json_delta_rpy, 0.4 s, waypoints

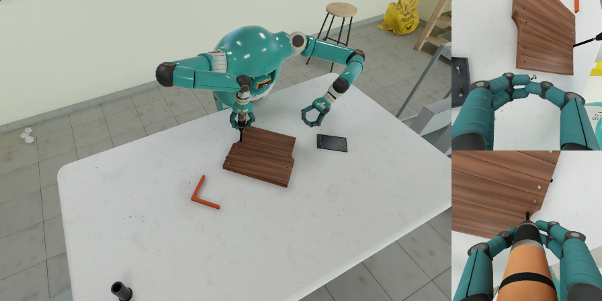R 355 -223 149, 1 1 -100, -48 -88 -1, 25, tips 0 -22 145, 12 21 146, -12 20 145. L 446 85 100, 1 -67 -75, -63 -58 51, 0, tips 0 6 128, 12 -3 129, -12 -4 129. Base. Camera 1151 -687 1065, -58 27 -77, 44 90 -1

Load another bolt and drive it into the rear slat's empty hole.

{"right": {"position": {"x": -0.3, "y": -1.0, "z": -7.4}, "rotation": {"roll": 0.1, "pitch": 0.2, "yaw": 0.0}, "grip": 0.08, "thumb": {"thumb_x": 0.0, "thumb_y": 17.4, "thumb_z": -6.9}, "index": {"index_x": 0.0, "index_y": -14.1, "index_z": -4.1}, "middle": {"middle_x": 0.0, "middle_y": -12.0, "middle_z": -4.0}}, "left": {"position": {"x": -10.2, "y": -18.5, "z": 2.0}, "rotation": {"roll": -6.2, "pitch": 0.4, "yaw": 0.3}, "thumb": {"thumb_x": 0.0, "thumb_y": -1.3, "thumb_z": -0.8}, "index": {"index_x": 0.0, "index_y": 1.8, "index_z": -0.4}, "middle": {"middle_x": 0.0, "middle_y": 0.9, "middle_z": -0.3}}}
